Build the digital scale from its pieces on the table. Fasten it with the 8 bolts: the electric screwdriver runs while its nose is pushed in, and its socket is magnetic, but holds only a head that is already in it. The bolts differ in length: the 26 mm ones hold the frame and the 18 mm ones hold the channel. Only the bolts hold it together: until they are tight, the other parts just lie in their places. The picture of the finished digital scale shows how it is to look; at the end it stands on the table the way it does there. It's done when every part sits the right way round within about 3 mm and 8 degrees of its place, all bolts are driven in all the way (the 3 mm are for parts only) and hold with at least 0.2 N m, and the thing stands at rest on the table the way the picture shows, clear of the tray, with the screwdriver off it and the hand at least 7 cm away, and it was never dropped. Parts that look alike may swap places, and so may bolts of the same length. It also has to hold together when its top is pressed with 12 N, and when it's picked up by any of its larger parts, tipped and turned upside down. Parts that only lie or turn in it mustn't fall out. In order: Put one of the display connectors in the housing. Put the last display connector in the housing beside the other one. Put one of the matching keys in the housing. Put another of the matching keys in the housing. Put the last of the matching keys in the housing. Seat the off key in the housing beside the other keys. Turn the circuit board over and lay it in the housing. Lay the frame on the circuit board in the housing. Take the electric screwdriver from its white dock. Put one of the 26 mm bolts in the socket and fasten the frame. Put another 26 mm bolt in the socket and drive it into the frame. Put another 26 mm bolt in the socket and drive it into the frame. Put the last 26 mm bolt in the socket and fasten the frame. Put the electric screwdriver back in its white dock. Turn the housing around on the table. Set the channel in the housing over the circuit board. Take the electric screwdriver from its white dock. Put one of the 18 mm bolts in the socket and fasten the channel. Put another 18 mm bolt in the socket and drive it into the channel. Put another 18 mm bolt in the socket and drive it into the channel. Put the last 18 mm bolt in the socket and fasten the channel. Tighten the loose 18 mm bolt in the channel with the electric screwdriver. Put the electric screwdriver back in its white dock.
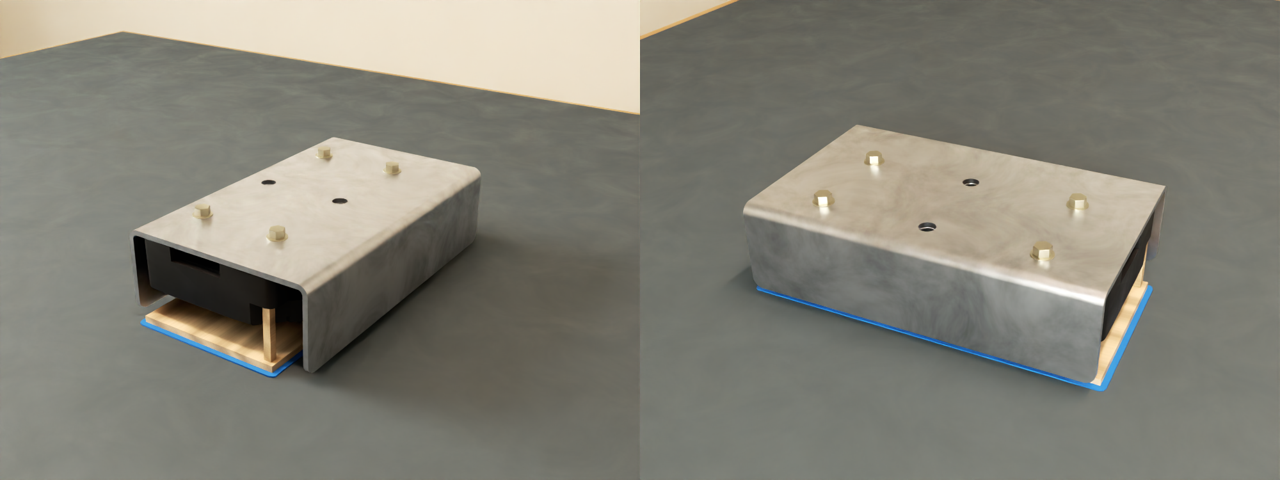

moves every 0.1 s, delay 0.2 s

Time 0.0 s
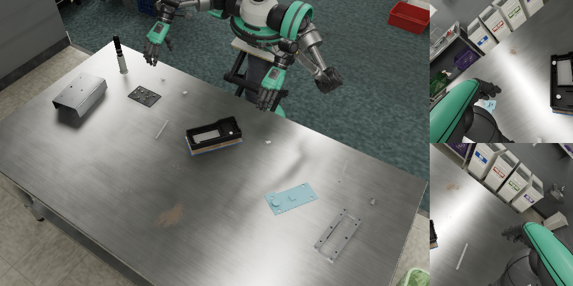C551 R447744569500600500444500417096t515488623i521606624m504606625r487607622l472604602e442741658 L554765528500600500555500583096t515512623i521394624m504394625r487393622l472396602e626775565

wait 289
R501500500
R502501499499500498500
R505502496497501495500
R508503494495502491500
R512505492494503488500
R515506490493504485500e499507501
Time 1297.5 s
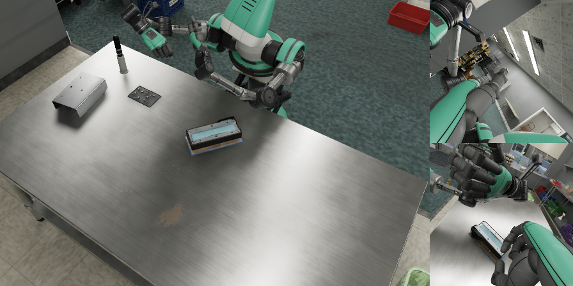C551 R451752579527596507567486427005t518532607i518561608m506543574r490540566l478539560e438765650 L495723590552481583585513449000t564404580i523419605m505416611r487422606l469431591e554790553

hold
R501496502e501502496 L500496501e495501505
R502488503 L501489503499500501500e489498513
R503479504499500500500e507491490 L503480504e489489520
R503472504499500501500 L504474505e492477523
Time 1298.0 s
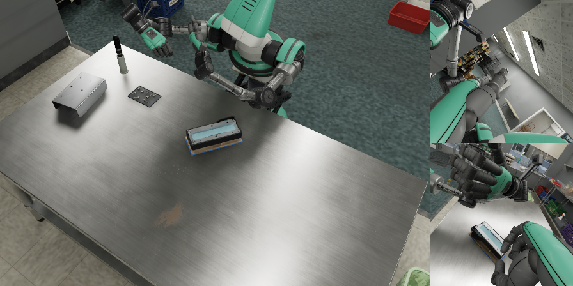C551 R451750580528596507567486427005t518532607i518561608m506543574r490540566l478539560e438764649 L495721591552482583585513449000t564404580i523419604m505416611r487422606l469431591e552790556

R502471502e514476490 L503471503e494469524
R501471501e515472491 L500471501500500500500e496464525
R499473498e514466498 L499472499e498461524
R499474498e513463503 L499473498e500460524
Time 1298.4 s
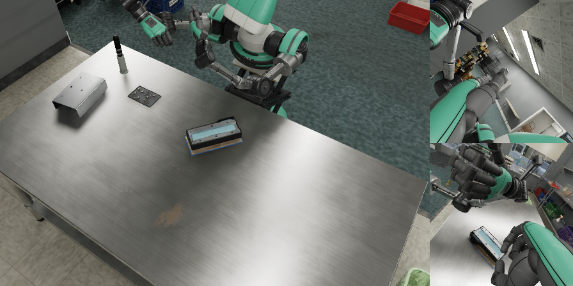C551 R452736581527596506567486427005t518532607i518561608m506543574r490540566l478539560e444754645 L496708592553483583585513449000t564404580i523419604m505416611r487422606l469431591e548778565

R499478499500500500500e511468503 L499478498e500464523
R499485498e509476501 L499485499501500500500e501471520
R499494497 L498492498e500482516
R499500497501500500500 L498499497
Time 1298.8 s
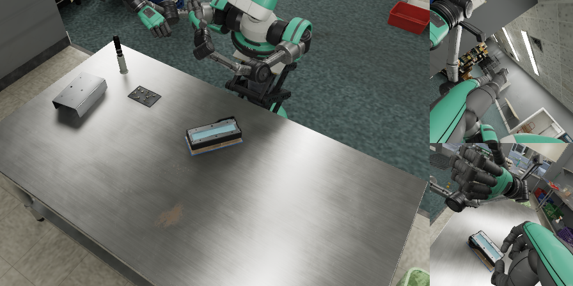C551 R451726580527596507567486427005t518532607i518561608m506543574r490540566l478539560e448740646 L496698591553483583585512449000t564404580i523419605m505416611r487422606l469431591e547764573

R499502499 L499502498501500500500
R499502499
L500498499500500500500
hold
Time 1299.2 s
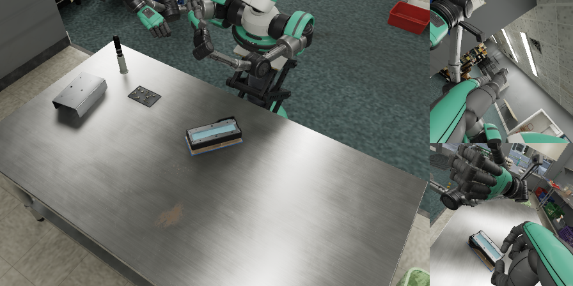C551 R451727579528596508567487427005t518532607i518561608m506543574r490540566l478539560e449739646 L495698590552481583585513449000t564404580i523419604m505416611r487422606l469431591e547763575

hold
L501498502
B500497500
B500491500
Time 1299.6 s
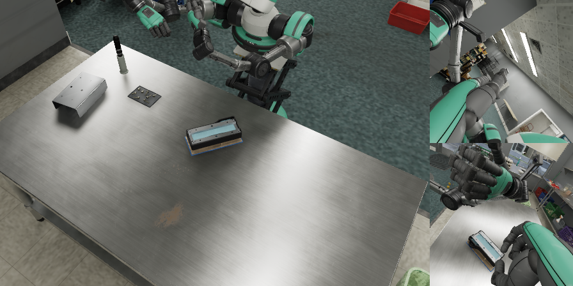C551 R451727580527596507567487427005t518532607i518561608m506543574r490540566l478539560e449738646 L495698590552481583585513449000t564404580i523419605m505416611r487422606l469431591e547762575

B500485500
B500478500
B499472500
B499466500
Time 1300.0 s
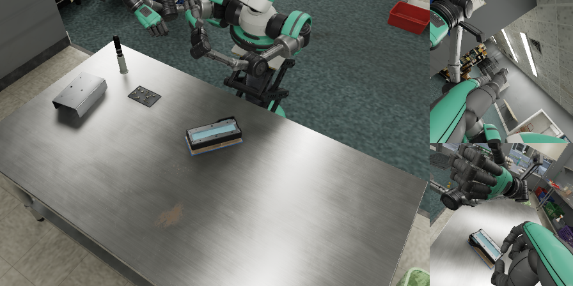C551 R446727583527596508567487427005t518532607i518561608m506543574r490540566l478539560e443738650 L490698594552481583585513449000t564404580i523419604m505416611r487422606l469431591e541762578

B500460500
B500455500
L498500501 B499451500
B499447500
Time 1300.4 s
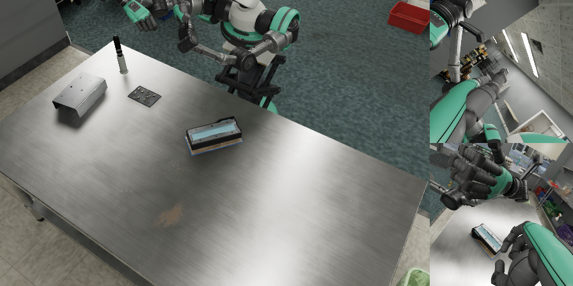C551 R432727592527596508567487427005t518532607i518561608m506543574r490540566l478539560e429738659 L476698603552481583585513449000t564404580i523419605m505416611r487422606l469431591e527762588

B500443500
B500441500
B499439500
B499437500
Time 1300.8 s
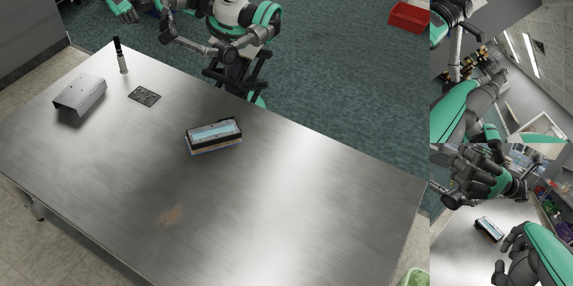C551 R411727606527596507567487427005t518532607i518561608m506543574r490540566l478539560e409738673 L455698617552481583585513449000t564404580i523419605m505416611r487422606l469431591e507762601

B499437500
B499437500
B499438500
B500439500
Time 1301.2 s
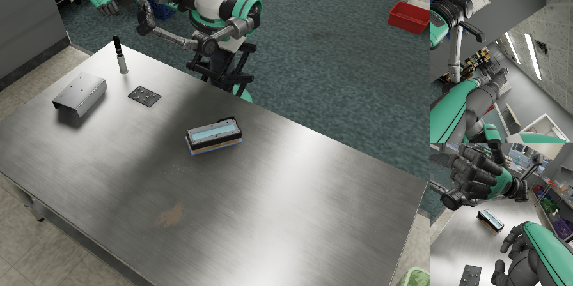C551 R388727622527596507567487427005t518532607i518561608m506543574r490540566l478539560e386738688 L432698633552481583585513449000t564404580i523419605m505416611r487422606l469431591e484762617

B500442500
B499445500
B499449500
B500453500
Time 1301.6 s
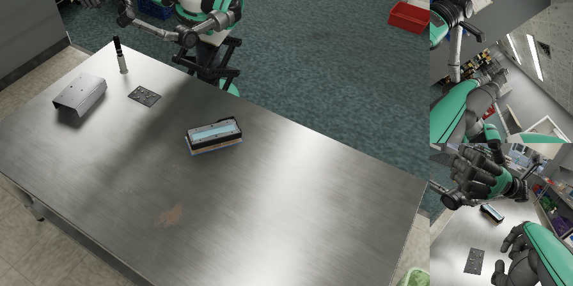C551 R366727636528596507567486427005t518532607i518561608m506543574r490540566l478539560e365738703 L410698647552481583585513449000t564404580i523419605m505416611r487422606l469431591e462762631

B500457500
B499463500
B499469500
B500475500
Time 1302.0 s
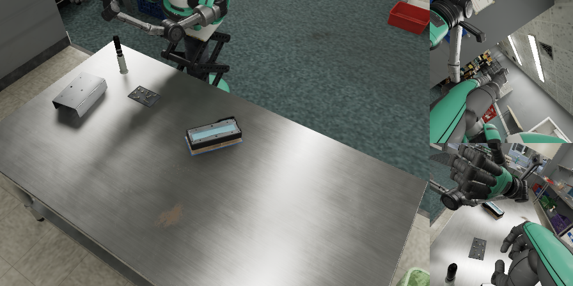C551 R350727646528596507567486427005t518532607i518561608m506543574r490540566l478539560e349738713 L394698657552481583585513449000t564404580i523419605m505416611r487422606l469431591e447762642

B500481500
R501499499500500500500 B500488500
B500494500
R503499499
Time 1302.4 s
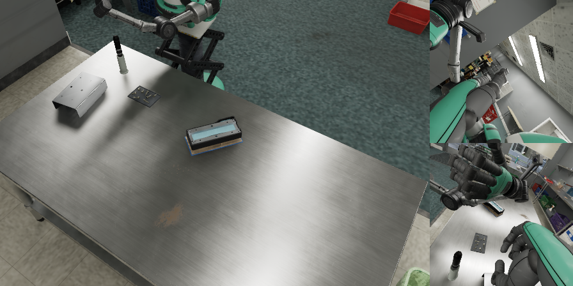C551 R343727651528596507567486427005t518532607i518561608m506543574r490540566l478539560e342738718 L387698662552481583585513449000t564404580i523419605m505416611r487422606l469431591e439762646

hold
hold
hold
hold
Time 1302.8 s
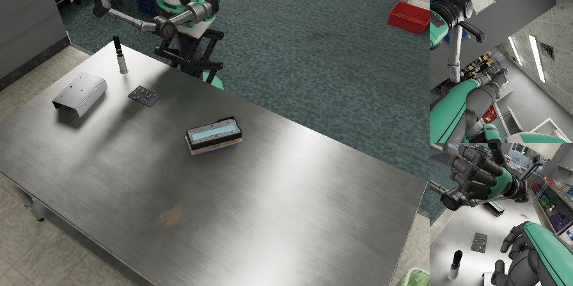C551 R344727651527596507567486427005t518532607i518561608m506543574r490540566l478539560e341738718 L388698662553481583585513449000t564404580i523419605m505416611r487422606l469431591e439762647

hold
hold
hold
hold
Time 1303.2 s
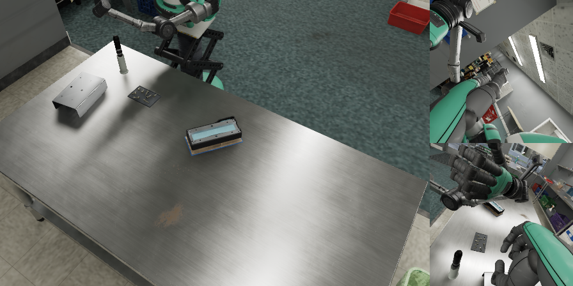C551 R343727651528596507567486427005t518532607i518561608m506543574r490540566l478539560e341738718 L387698662552481583585513449000t564404580i523419604m505416611r487422606l469431591e439762647

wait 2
R500501500 L500501500
R500509500 L501510500
R500521500e490515512 L501521501e507518494
R500535500 L500534500e514525489
R500545500 L499543500e518528488
